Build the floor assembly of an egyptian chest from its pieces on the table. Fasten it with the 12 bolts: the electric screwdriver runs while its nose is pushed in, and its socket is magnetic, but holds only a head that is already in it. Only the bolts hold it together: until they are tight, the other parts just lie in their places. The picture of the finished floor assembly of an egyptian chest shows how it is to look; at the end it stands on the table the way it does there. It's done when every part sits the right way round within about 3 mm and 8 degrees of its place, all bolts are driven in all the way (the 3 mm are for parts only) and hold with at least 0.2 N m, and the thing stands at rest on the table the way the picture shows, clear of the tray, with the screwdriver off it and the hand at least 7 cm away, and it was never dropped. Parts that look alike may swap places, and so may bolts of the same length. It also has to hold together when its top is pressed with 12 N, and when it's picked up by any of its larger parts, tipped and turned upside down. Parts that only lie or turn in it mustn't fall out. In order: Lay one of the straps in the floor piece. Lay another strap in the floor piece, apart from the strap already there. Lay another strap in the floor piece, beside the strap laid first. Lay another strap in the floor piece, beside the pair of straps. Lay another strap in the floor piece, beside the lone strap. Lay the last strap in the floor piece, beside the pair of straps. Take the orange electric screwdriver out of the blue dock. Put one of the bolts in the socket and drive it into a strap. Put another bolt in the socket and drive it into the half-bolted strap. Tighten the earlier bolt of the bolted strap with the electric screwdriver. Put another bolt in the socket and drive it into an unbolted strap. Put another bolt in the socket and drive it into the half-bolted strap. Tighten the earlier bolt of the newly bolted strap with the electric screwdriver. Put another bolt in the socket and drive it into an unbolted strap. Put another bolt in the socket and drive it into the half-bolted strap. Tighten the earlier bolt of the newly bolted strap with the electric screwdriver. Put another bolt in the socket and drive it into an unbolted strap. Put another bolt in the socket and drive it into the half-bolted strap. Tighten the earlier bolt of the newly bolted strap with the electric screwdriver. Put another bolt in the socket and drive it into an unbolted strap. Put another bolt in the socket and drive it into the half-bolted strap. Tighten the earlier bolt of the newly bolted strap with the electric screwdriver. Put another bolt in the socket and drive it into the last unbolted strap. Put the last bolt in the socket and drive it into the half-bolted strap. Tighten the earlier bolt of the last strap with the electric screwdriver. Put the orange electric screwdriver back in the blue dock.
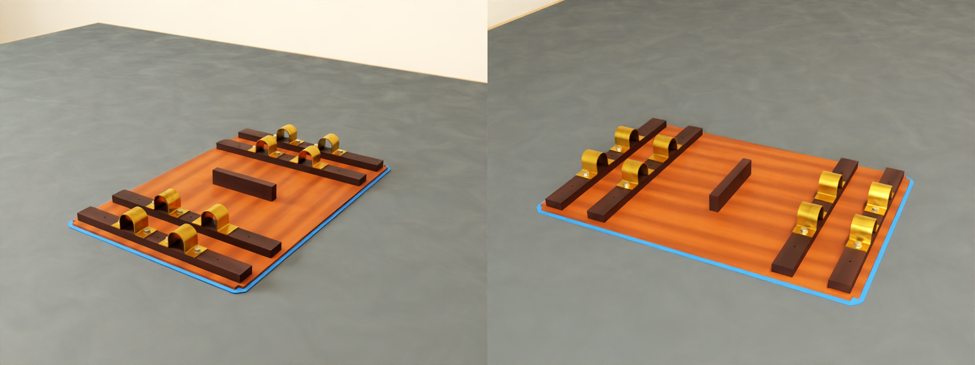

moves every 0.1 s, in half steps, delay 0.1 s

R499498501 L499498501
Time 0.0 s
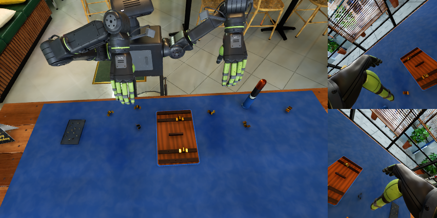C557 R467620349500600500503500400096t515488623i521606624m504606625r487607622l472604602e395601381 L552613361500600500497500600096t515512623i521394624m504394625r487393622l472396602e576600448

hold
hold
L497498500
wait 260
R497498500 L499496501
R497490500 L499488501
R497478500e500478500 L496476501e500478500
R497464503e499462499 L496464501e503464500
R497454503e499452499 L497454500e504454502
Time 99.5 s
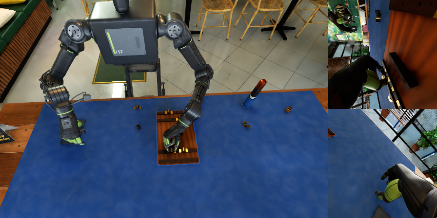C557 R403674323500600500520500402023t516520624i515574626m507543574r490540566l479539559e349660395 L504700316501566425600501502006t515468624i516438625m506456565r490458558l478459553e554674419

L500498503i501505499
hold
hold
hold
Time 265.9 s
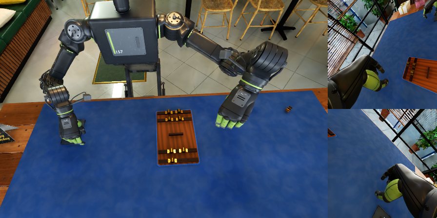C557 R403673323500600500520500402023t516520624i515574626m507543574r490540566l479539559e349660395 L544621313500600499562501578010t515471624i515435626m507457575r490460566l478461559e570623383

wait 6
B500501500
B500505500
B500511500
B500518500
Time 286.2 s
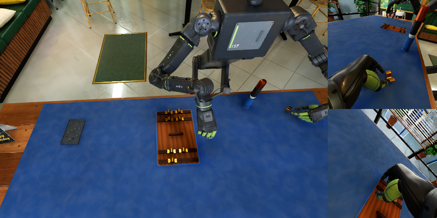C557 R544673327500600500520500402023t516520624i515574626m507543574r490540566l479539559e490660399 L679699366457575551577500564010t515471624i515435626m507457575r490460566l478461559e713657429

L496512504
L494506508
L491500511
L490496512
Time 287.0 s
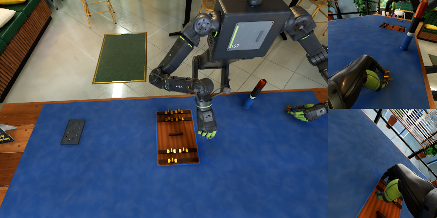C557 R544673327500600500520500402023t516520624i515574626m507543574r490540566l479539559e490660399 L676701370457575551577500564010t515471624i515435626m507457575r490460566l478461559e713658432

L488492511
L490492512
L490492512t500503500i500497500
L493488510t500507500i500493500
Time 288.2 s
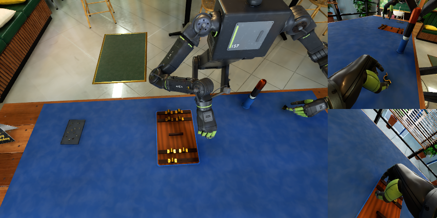C557 R544673327500600500520500402023t516520624i515574626m507543574r490540566l479539559e490660399 L674696373457575551577500564020t515478624i515428626m507457575r490460566l478461559e715656436

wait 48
L499500501
L497506503
L496512504500498500500
L494520508
L496522510500496500500
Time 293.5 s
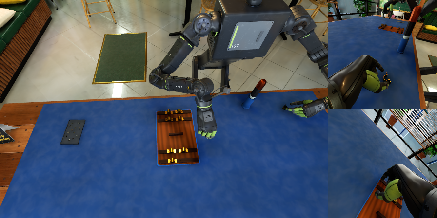C557 R544673327500600500520500402023t516520624i515574626m507543574r490540566l479539559e490660399 L673697373457575551576500565020t515478624i515428626m507457575r490460566l478461559e714656436

L494520508
L494514506
L496510504499500499500
hold
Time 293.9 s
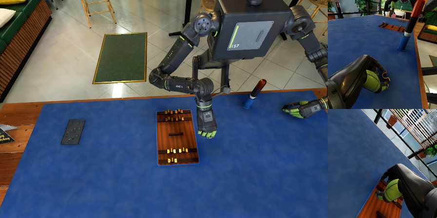C557 R544673327500600500520500402023t516520624i515574626m507543574r490540566l479539559e490660399 L672702375456574550575500566020t515478624i515428626m507457575r490460566l478461559e713658438

L499500501
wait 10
Lt500494500i500506500
hold
Lt500494500i500506500
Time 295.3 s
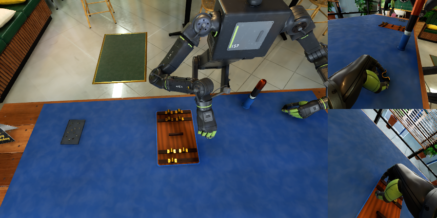C557 R544673327500600500520500402023t516520624i515574626m507543574r490540566l479539559e490660399 L672703375457575550575500566019t515477624i515430626m507457575r490460566l478461559e713658438

Lt500495500i500505500
Lt500498499i500504499m500500499
Lt501494498i501507498m500500497r500500498l501499498
Lt501494498i501507498r500500497
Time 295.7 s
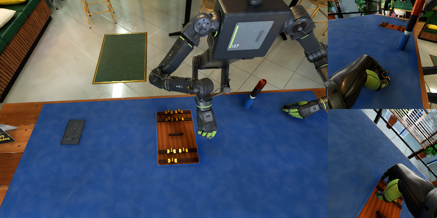C557 R544673327500600500520500402023t516520624i515574626m507543574r490540566l479539559e490660399 L672703375457575550575500566008t515470624i515437625m507457574r490460566l478461559e713658438

Lm500500497r500500497l501499497
Lm500500497r500500497
Lm500500497r500500497l500500498
Lm500500497r500500497l500500498
Lm500500497l500500498
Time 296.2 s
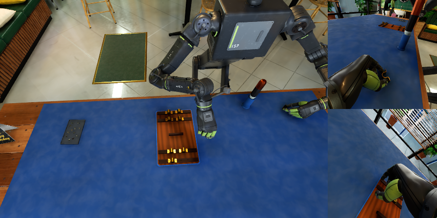C557 R544673327500600500520500402023t516520624i515574626m507543574r490540566l479539559e490660399 L672703375457575550575500566007t515469624i515439625m507456568r490460560l479460554e713658438

Lm500500497r500499498l500499498
Lt500495499
hold
Lr500499499
hold
Lr500499499
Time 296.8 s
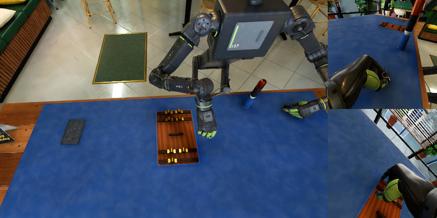C557 R544673327500600500520500402023t516520624i515574626m507543574r490540566l479539559e490660399 L672703375457575550575500566007t515469624i515439625m507456566r490459558l479459553e713658438

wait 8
L499492501
L500484500
L499472496496502496500
L495458489490506493500
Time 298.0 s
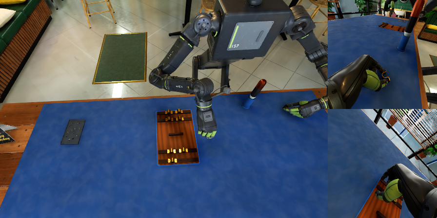C557 R544673327500600500520500402023t516520624i515574626m507543574r490540566l479539559e490660399 L672701374457575550575500566007t515469624i515439625m507456566r490458558l479459553e713658438

L491444481482510487500
L488434473475514482500t501495499
L485426464469516479500
L484426460465518478500
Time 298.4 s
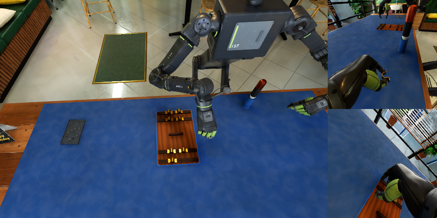C557 R544673327500600500520500402023t516520624i515574626m507543574r490540566l479539559e490660399 L671689369470586541581500559007t515469624i515439625m507456566r490458558l479459553e716653436

L485426459461520476500
L485426459461520476500
L484426460460520478500
L484426460459520481500
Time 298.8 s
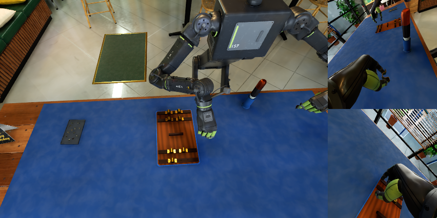C557 R544673327500600500520500402023t516520624i515574626m507543574r490540566l479539559e490660399 L668672357493599513590500545007t515469624i515439625m507456566r490458558l479459553e719648425

L485428461458520482500
L484426460457518483500
L484428460456520486500
L487430460455520488500
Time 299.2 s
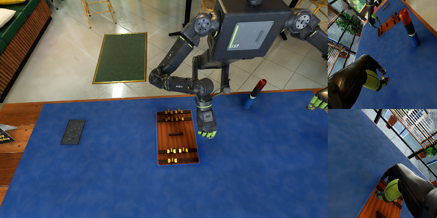C557 R544673327500600500520500402023t516520624i515574626m507543574r490540566l479539559e490660399 L666658348505599485594500533007t515469624i515439625m507456566r490458558l479459553e719645418

L487428460454520489500
L487428460455520490500
L487430460456520492500
L488432459456520495500
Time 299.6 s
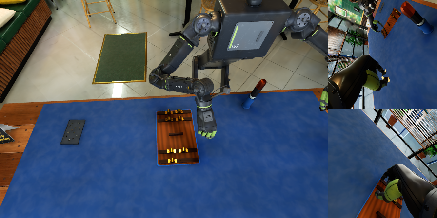C557 R544673327500600500520500402023t516520624i515574626m507543574r490540566l479539559e490660399 L664643338508588453598501518007t515469624i515439625m507456566r490458558l479459553e718643411

L492440463458518496500
L494450470463514496500
L495464480475510497500
L496474487484508498500
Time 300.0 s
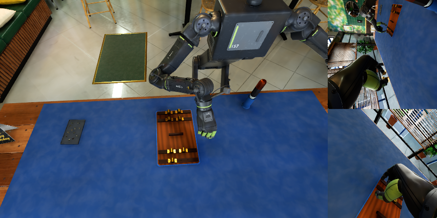C557 R544673327500600500520500402023t516520624i515574626m507543574r490540566l479539559e490660399 L662629329503569428600500504007t515469624i515439625m507456566r490458558l479459553e715643407

L497486494492504500500
hold
hold
hold
hold
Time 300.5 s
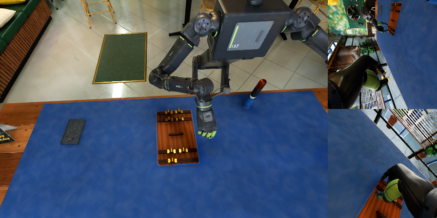C557 R544673327500600500520500402023t516520624i515574626m507543574r490540566l479539559e490660399 L661628327502567426600500503007t515469624i515439625m507456566r490458558l479459553e715643406

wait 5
L499496501
L499492501
L498486504
L498474504t500495499
L497462503
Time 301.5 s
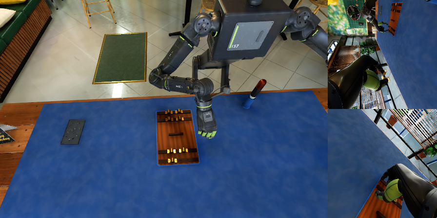C557 R544673327500600500520500402023t516520624i515574626m507543574r490540566l479539559e490660399 L661627328502567426600500503007t515469624i515439625m507456566r490458558l479459553e715643405

L499458501
L499458501
L500466503
L500476503
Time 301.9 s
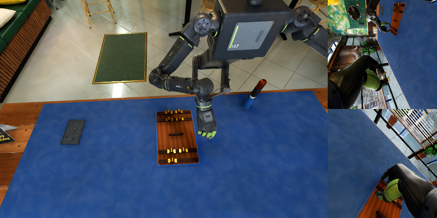C557 R544673327500600500520500402023t516520624i515574626m507543574r490540566l479539559e490660399 L661619328502567426600500503007t515469624i515439625m507456566r490458558l479459553e715638401

L500484503
hold
L499496501
hold
